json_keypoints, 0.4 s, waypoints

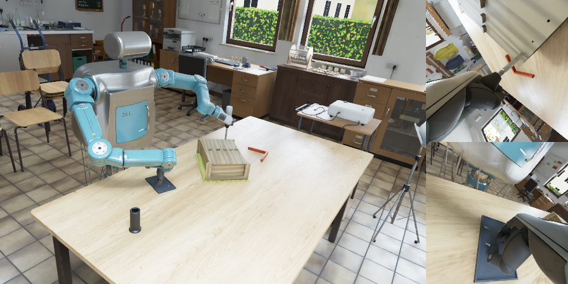R 382 -48 18, -7 -8 -99, -71 71 0, 3, tips 18 34 106, 18 60 108, 7 44 74. L 404 529 213, -6 96 -27, -96 2 28, 0, tips 36 -65 102, 19 -34 72, 5 -34 71. Base. Camera 1308 -997 841, -51 76 -40, 80 59 10
{"right": {"points": [390.8, -38.7, 137.8, 390.3, -56.2, 18.5, 373.8, -39.8, 18.4], "thumb": [17.8, 33.7, 106.1], "index": [18.3, 60.1, 107.9], "middle": [6.5, 43.7, 73.8]}, "left": {"points": [411.7, 413.6, 245.4, 394.8, 529.1, 215.8, 413.9, 528.8, 210.2], "thumb": [36.5, -65.2, 101.6], "index": [19.4, -34.3, 72.1], "middle": [5.5, -34.4, 70.9]}, "base": [0.0, 0.0, 0.000]}

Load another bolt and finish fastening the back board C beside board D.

{"right": {"points": [391.1, -39.6, 138.3, 390.3, -56.9, 19.0, 374.1, -40.6, 18.9], "thumb": [17.8, 33.7, 106.9], "index": [18.3, 60.3, 107.9], "middle": [6.5, 43.8, 73.9]}, "left": {"points": [412.1, 413.7, 235.6, 394.8, 529.1, 205.9, 413.9, 528.8, 200.1], "thumb": [33.8, -68.7, 99.8], "index": [22.4, -44.3, 56.1], "middle": [6.4, -43.3, 54.9]}, "base": [0.0, -0.5, -0.001]}
